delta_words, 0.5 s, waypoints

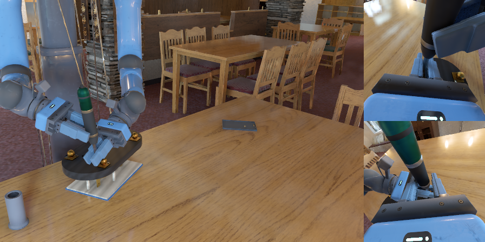R -231 361 784, 92 37 -15, -23 18 -96, 37. L -225 439 777, -40 45 -80, -88 4 46, 14. Base. Camera 573, 1 38 92, 100 -3 0

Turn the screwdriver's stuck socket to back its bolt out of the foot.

R left 1 down 2 near 4 tipaway 0 close 1 L right 1 near 5 tipnear 1 ccw 3 close 14 B500500500
